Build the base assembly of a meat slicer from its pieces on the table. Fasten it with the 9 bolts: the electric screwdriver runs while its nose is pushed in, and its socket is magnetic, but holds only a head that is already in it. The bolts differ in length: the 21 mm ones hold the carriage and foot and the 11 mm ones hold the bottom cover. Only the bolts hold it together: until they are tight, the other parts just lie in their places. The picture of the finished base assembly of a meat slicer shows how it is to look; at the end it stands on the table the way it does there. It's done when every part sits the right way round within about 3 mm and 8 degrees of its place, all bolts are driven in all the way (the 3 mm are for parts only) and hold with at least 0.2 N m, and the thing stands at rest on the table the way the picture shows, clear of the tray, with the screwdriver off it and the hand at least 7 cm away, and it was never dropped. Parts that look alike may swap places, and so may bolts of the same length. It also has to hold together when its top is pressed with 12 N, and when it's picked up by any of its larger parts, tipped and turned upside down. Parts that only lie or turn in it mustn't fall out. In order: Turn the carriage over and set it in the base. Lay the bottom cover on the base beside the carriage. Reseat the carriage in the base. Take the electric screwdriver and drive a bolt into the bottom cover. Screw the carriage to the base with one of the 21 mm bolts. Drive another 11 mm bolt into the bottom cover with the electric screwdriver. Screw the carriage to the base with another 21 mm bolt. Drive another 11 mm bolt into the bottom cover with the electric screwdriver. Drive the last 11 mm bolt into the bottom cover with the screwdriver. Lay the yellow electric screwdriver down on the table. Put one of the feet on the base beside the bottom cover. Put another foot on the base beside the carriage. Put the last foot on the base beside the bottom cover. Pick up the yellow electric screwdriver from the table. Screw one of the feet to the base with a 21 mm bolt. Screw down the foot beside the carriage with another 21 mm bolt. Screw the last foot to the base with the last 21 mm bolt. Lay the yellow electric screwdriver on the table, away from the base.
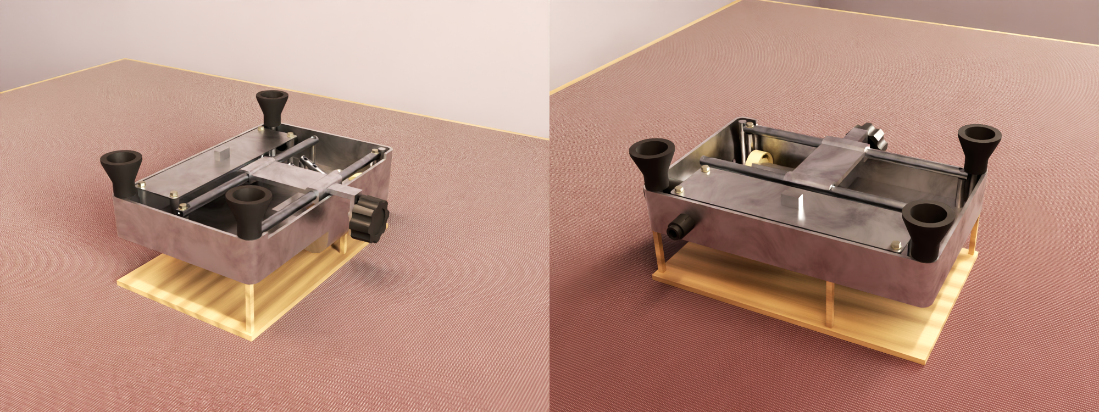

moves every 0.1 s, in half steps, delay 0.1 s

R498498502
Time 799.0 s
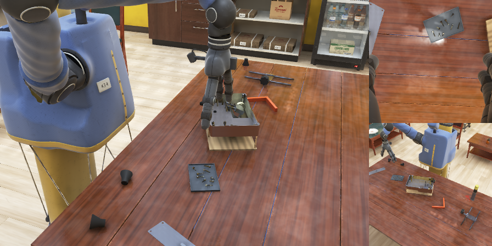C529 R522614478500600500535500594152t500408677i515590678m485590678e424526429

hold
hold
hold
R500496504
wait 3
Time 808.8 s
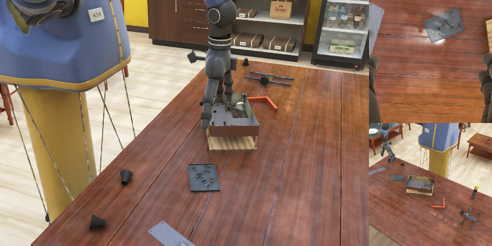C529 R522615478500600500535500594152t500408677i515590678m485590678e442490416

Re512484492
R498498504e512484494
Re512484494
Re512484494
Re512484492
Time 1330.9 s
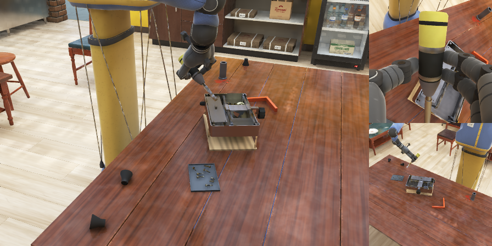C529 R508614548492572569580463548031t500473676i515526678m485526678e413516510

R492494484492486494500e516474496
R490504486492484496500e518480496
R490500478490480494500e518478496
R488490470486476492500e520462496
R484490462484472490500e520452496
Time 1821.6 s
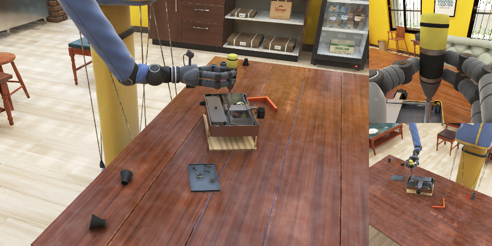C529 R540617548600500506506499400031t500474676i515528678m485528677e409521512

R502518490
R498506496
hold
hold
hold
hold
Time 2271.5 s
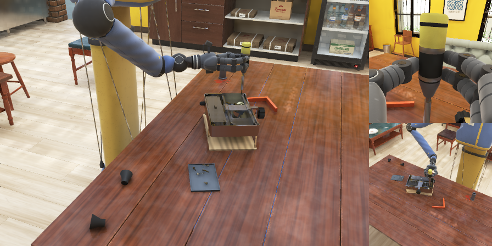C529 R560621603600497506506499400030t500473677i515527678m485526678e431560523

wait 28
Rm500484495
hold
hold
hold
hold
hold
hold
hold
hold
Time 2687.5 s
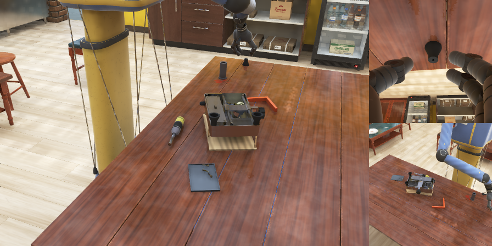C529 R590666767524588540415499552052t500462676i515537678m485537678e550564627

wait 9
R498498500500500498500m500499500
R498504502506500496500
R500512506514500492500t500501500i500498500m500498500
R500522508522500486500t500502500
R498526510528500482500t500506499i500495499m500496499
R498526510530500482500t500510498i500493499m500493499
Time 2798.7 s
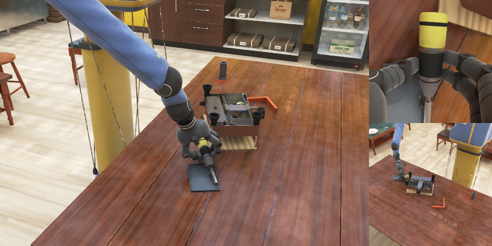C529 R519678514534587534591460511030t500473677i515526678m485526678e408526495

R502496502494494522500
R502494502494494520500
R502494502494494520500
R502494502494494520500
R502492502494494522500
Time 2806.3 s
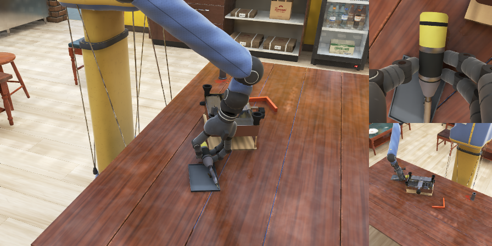C529 R520679514471594519593523529030t500473677i515527678m485526678e461529499

R496492500504506480500
R496494502506506480500
R496494502506504478500
R496494500506504478500
R496494502506506480500
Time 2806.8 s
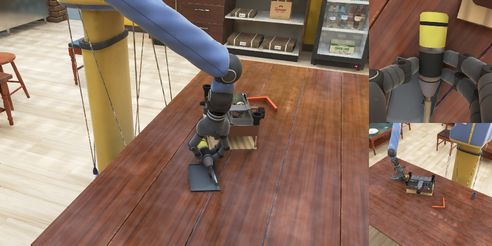C529 R520678514490597523597504525031t500473677i515527678m485526678e444527495

R496494502504506480500
R496494500504506478500
R494494500506506478500
R494494502506506478500
R494494500506506480500
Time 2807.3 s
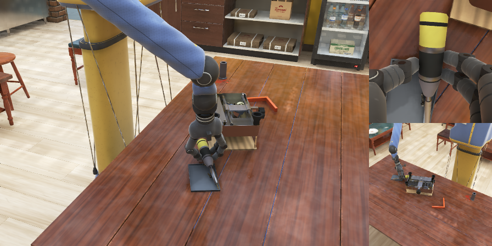C529 R520678514509596528597485520031t500473677i515526678m485526678e429525493

R496496500504506480500
R494494502504504478500
R494494502506504478500
R494496502506506480500
R496496502504506478500
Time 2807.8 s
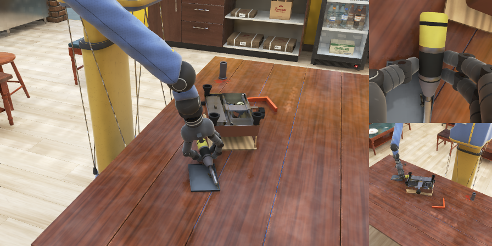C529 R519678514527591531593467515031t500473677i515526678m485526678e416523493

R494496502504506478500
R496496502506506478500
R496496502506506480500
R494496502504506480500
R496496502504506478500
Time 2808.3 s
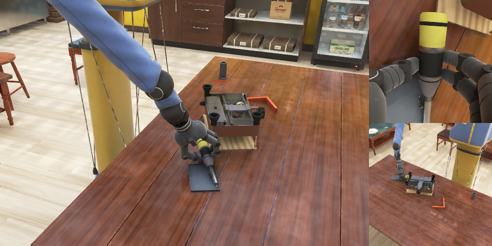C529 R519678514544583533587451508031t500473677i515526678m485526678e408523494

R496496502506506478500
R496496500506506480500
R496496500504504480500
R498496502502502486500
R498496502
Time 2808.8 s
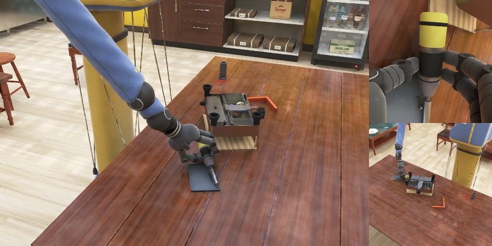C529 R519678514560573534577436502031t500473677i515526678m485526678e403524495

R498496502500502498500
hold
hold
hold
hold
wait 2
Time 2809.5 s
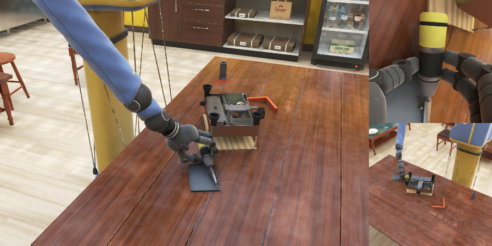C529 R519678514561572534576435501031t500473677i515526678m485526678e402524495

hold
hold
hold
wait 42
R498494502500498500500
R494494502500496500500
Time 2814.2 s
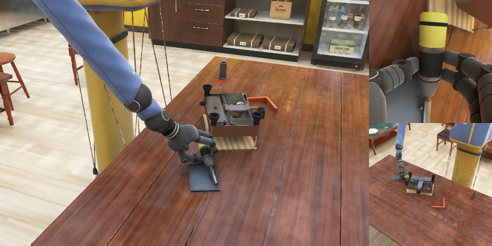C529 R519678514561572534576435501031t500473677i515526678m485526678e402524495

R488494502498492502500
R486494502496484514500e518492494
R486494500494480524500
R492492500492482524500
R494492500492488520500
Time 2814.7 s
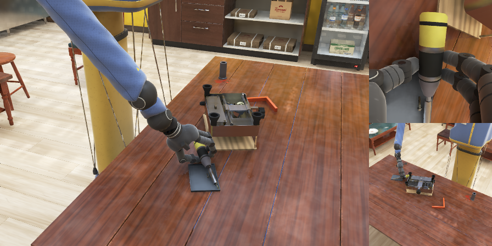C529 R516679514551577538580442511031t500473677i515526678m485526678e404523494

R496494502492490518500
R496494500492490520500
R498496502490490524500
R500496502488490526500
R502494502492494516500
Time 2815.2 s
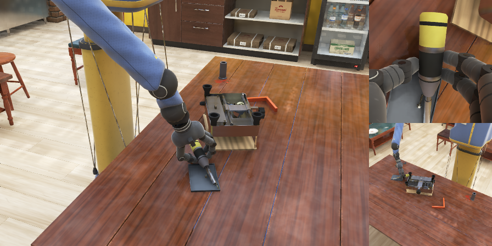C529 R514679513532588535588459523031t500473677i515526678m485526678e411522493

R500494500496498506500
R498496500
R502494500498500502500
R504494502496500508500
R506494504496500514500
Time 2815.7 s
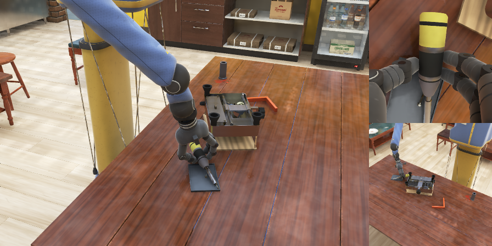C529 R514679513524591532590466527031t500473677i515526678m485526678e414522493

R508494506494500516500
R506494504494500518500
R506494504494498518500
R506494504494498518500
R506494506494500516500
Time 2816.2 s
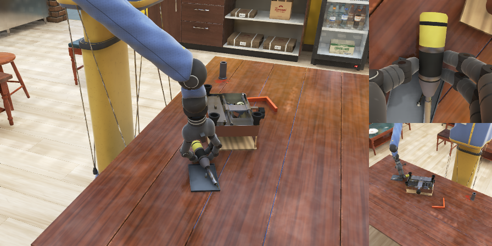C529 R516679513511595528594481528031t500473677i515526678m485526678e423524493

R506494504494500516500
R506494504494498518500e556506504
R506494504494498518500
R506494504494500518500
R506494504494500518500
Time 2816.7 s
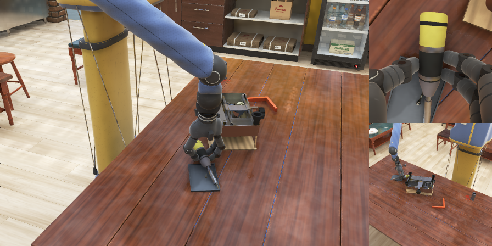C529 R517679514496597524595497530031t500473677i515526678m485526678e436525494

R506496504494500518500
R504496504494498518500
R504494504494498518500
R506494504494500516500
R506496504494500516500
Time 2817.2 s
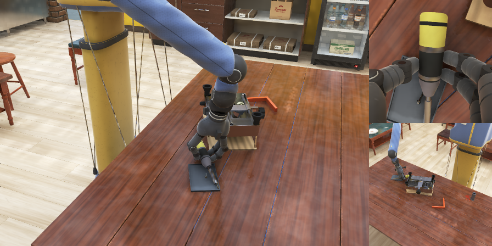C529 R518679514480596519594513530031t500473677i515526678m485526678e449528496

R506496504494498518500
R508494504496498518500
R508494504496500518500
R506496504494500518500e570508525
R506496506494498516500
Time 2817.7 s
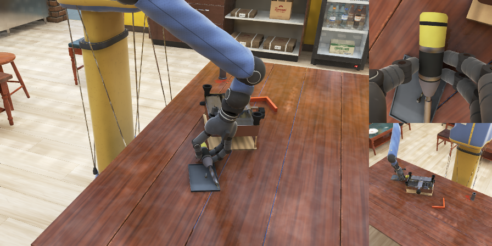C529 R520679514466593515591529529031t500473677i515526678m485526678e464531500

R504494504e544502518
R498494502498500504500
hold
R498496502
hold
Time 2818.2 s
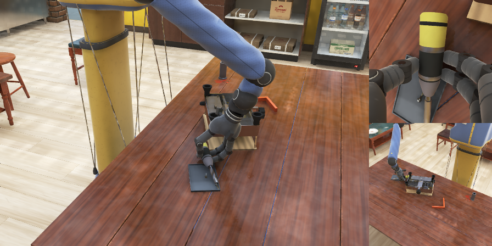C529 R520679515459590513588536529030t500473677i515526678m485526678e473531503

hold
hold
hold
hold
hold
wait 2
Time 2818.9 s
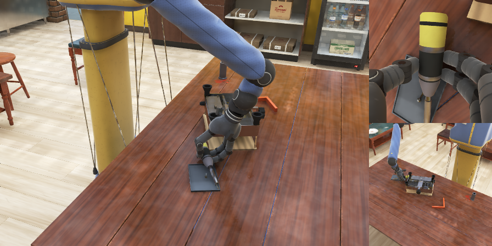C529 R520679515459590513588536529030t500473677i515526678m485526678e473531503

hold
hold
Rm500481493
hold
hold
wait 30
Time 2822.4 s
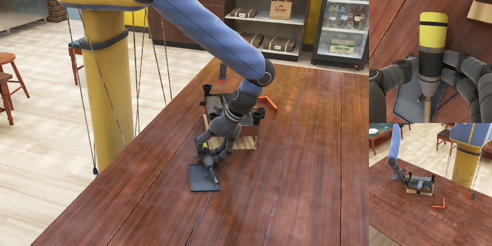C529 R520679515459590513588536529030t500473677i515526678m485526678e473531503

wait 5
R500494502
R500494500e512496502
hold
R502494500
hold
hold
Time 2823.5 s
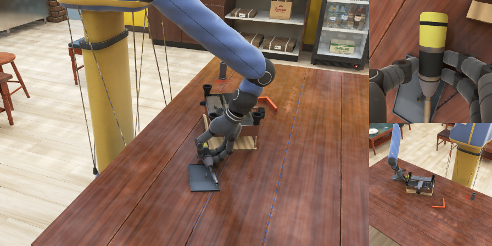C529 R521679515459590513589536529030t500473677i515526678m485526678e474530503

hold
hold
hold
hold
R498494500
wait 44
R496496500500498500500
R492496500500496500500
R490496500500496500500
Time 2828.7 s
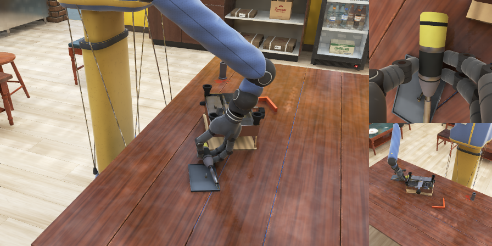C529 R521679515459590513588536529030t500473677i515526678m485526678e474530503

R492496500500496500500
R492496502498494500500
R492496502498494500500
R492494502500496500500
R492492502500496500500
